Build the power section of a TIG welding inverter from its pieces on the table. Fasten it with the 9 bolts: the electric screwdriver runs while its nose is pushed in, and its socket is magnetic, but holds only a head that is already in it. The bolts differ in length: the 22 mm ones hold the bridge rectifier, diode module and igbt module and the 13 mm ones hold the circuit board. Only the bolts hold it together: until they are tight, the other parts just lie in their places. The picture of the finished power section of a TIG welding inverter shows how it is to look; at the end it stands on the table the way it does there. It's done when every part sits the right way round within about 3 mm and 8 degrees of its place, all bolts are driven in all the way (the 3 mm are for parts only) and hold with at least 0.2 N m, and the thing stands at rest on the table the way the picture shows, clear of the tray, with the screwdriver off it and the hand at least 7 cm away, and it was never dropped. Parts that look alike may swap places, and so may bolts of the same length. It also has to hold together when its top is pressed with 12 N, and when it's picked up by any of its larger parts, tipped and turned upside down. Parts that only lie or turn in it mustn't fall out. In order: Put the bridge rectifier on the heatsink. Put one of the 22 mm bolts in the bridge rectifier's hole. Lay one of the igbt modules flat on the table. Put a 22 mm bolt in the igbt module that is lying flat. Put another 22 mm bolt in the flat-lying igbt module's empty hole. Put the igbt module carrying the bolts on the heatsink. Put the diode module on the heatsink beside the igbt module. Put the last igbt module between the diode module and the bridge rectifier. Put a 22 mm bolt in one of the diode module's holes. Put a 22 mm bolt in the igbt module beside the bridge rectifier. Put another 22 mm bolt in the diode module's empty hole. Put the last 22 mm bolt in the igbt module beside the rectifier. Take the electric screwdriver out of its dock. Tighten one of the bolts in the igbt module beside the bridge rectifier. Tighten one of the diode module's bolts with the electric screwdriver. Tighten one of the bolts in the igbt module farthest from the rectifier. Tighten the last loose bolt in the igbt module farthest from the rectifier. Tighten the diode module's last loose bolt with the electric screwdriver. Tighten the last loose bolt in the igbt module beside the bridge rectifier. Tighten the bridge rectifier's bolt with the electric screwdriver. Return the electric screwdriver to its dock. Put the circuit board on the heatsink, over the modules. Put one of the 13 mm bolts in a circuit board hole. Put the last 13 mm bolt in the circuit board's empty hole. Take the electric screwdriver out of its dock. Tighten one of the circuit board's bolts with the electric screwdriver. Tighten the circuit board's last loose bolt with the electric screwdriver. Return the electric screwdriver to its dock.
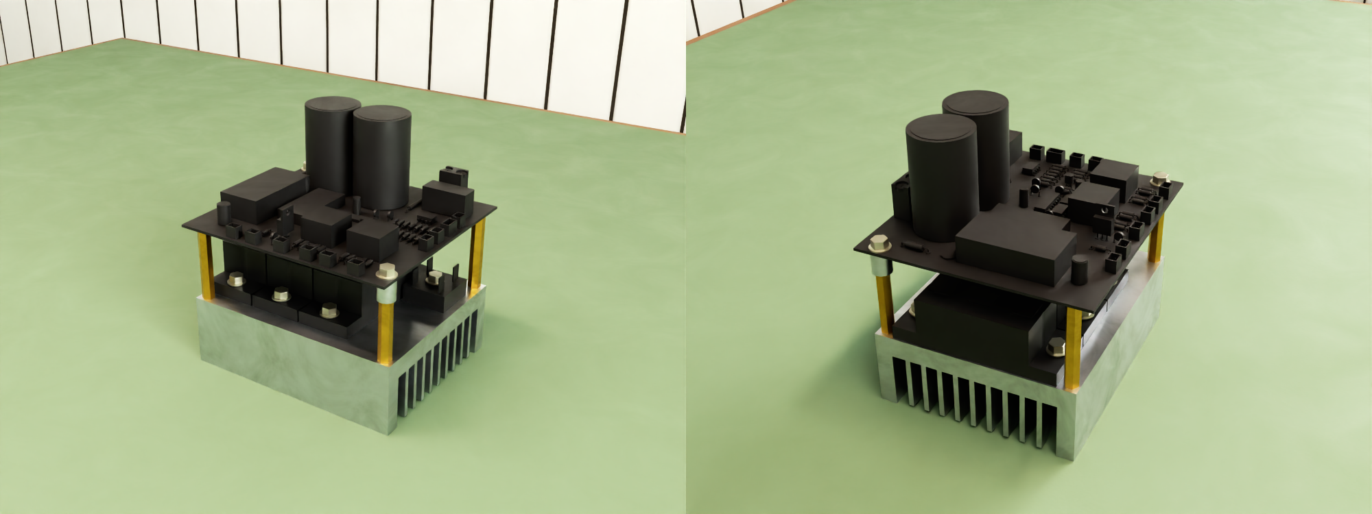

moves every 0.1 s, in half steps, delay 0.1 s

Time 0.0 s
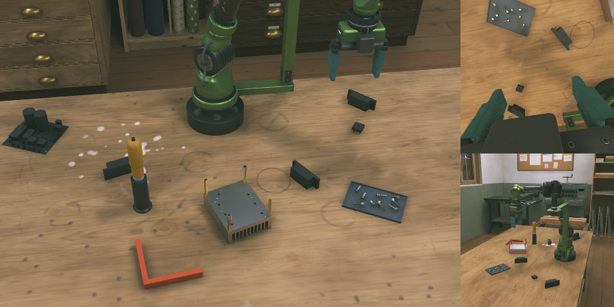C541 R573691536500600500401500488094e511640582

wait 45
R503506504503502499500
R504512509506504496460
R507528517512508495460
R511542526518510491460
R515556532524514488500
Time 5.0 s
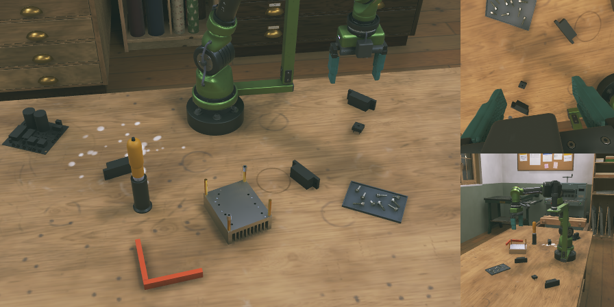C541 R574696538503600507400503492094e511640582

R517564538529518488500
R517566540531518487464
R517566542531518487500
R517566540531518489500
R520564540532516490500
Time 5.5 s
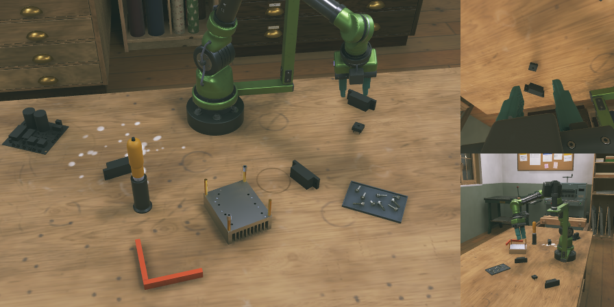C541 R579713549517593532402514511043e511641580

R519562537531516491500
R520560535531514491500
R520562535533514492500
R519564537535514493500
R518564539534514495500
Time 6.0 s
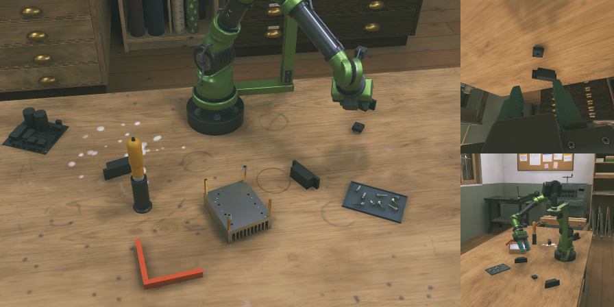C541 R584730559530577556406515530043e517644573

R517562538534514495500
R518562539536512496500
R519562537536512496500
R516556535533510497500
R511550531529508497500
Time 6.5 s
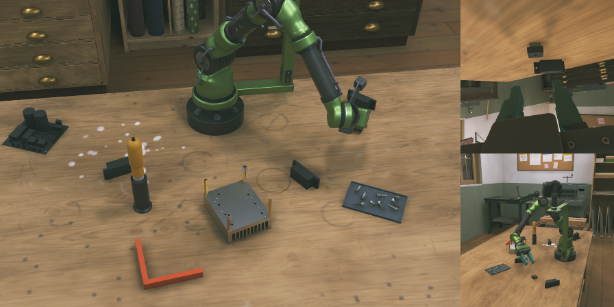C541 R589747570540554574411506544043e526655560

R507538522521506498500
R505526512514504498500
R504512506507502499500
R501504503
hold
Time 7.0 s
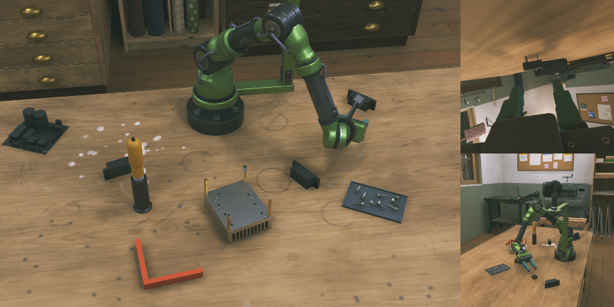C541 R591755574544542580412500548043e531665551

hold
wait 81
R500500500500498500500
R500498500496496500500
R504496502491492500500
R505494503485486499500
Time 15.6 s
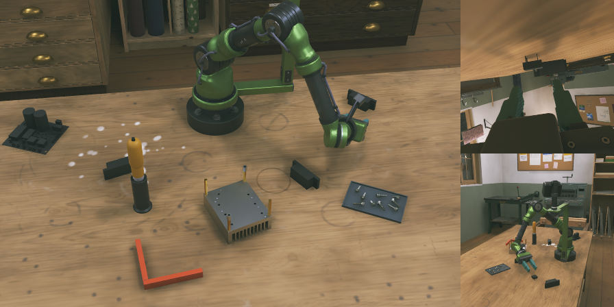C541 R591755574542544579411501546043e531664552

R505494503479480498500
R505494503476474499500
R505494503474472498500
R507496504476472499500
R507498504479470498500e518496527
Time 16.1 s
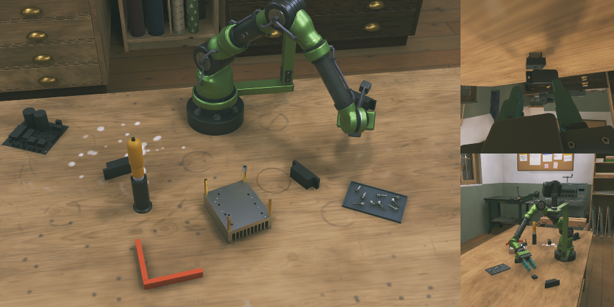C541 R592753575526560576404510525043e533661558

R506500501480468499500
R506500501482468500500
R505502503482468500500
R505502503484466501500
R505502503487466503500
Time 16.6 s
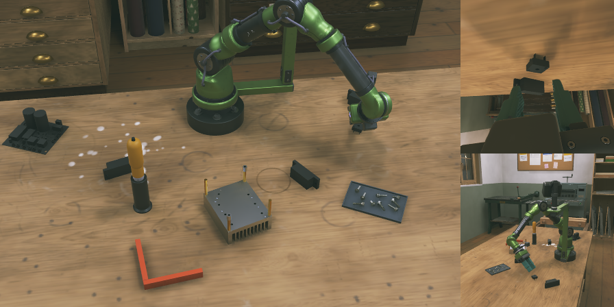C541 R594753575504573569401513493043e538661563

R505502503489466503500
R506502501489466503500
R506502501491466504500
R506504501494464504500
R506504501495464504500e524532497
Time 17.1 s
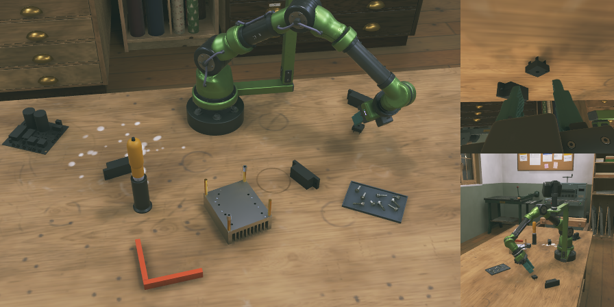C541 R596754576481578559409507460043e545666566

R505504503496464507500
R504504500498464508500e525542490
R505506503501464507500
R505508498503466508500e527552491
R505510503503464511500
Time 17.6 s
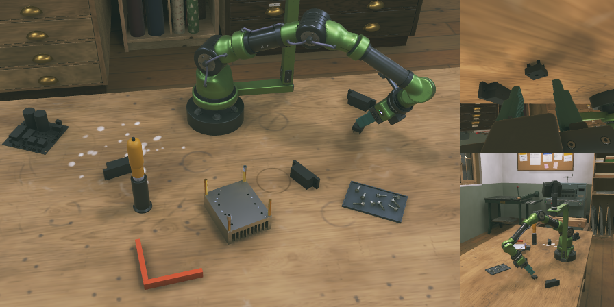C541 R597755576457577547427502431043e552677565

R505510498504466509500e531560505
R506510501506470510500
R504510500504478509500e523550507
R502508501504486506500
R500504500501492503500
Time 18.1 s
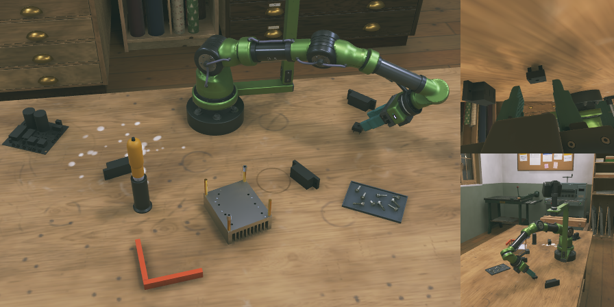C541 R599758576440571537448500415043e560692567

hold
hold
hold
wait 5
R497504501
R495510502e496504487
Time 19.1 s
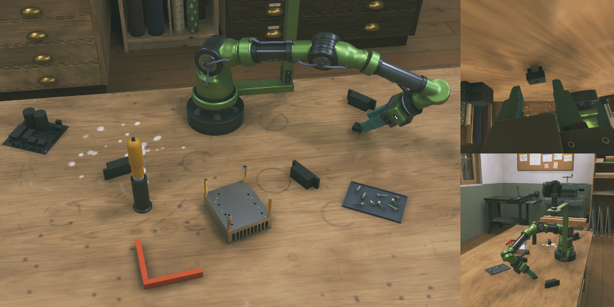C541 R599758576438571535450499414043e561694567

R491516504
R487524507e492504480
R486524511
R484522510
R487516507
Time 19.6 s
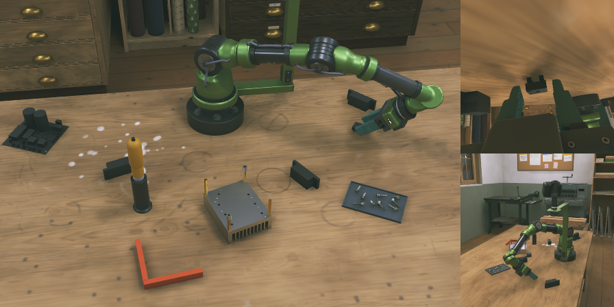C541 R595763578438570535450499414043e559694563

R494510504
R496504503
hold
hold
R500498500502500501472
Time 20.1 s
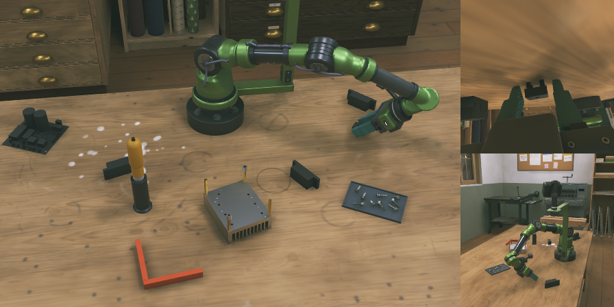C541 R594765579438571535450499414043e558693562

hold
hold
hold
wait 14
R500498500
R500492500
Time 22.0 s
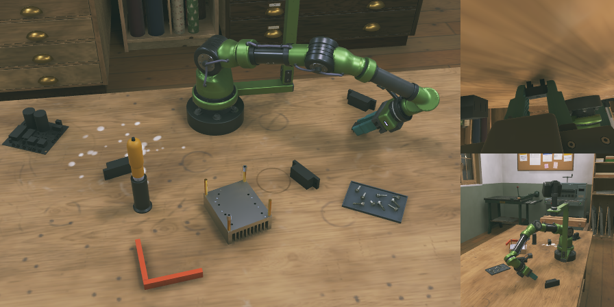C541 R594765579438570536450500414028e558694562

R501484498498500499500
R499478497494502499500
R498476495487504498500
R498476490480506494500
R498480486474508493500
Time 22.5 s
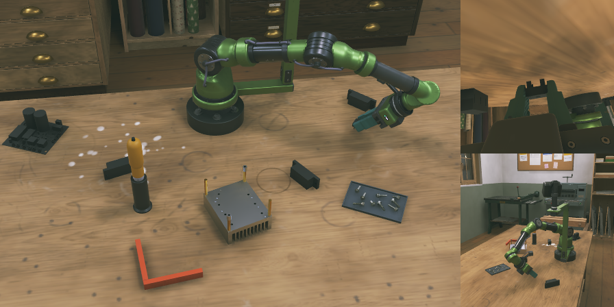C541 R594761578440572533448496414028e557689562

R500486482470510493500
R498492481468510493500
R497494483467512490500
R497496483467512490500
R498496481470512489500
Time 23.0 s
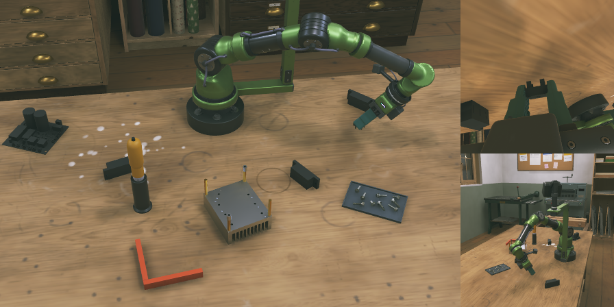C541 R593757574448584516440477423028e552678565

R500498482470512489500
R498498481468514488500
R498500481471512487500
R498498481472512485500
R498498481472514485500
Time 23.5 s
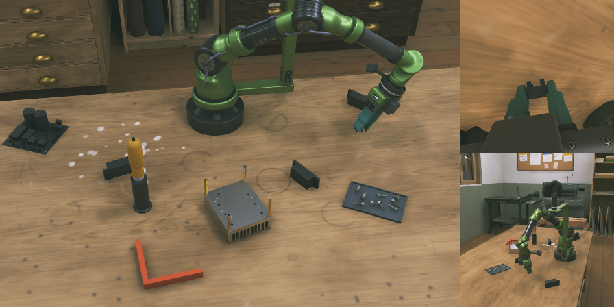C541 R593757569458591496428465440028e548669568

R498498481472514485500e485480508
R500500482472512485500e485484499
R500500482471512483500
R499498484471514483500
R497498483473514482500e489486508
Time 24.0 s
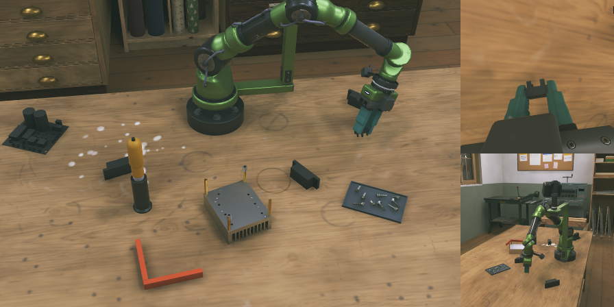C541 R593757564470592475417462460028e544663570

R497500483473514482500e489490499
R498500481474514480500
R500500482474512480500e493492505
R499502484474512480500e496496500
R497504483475512478500
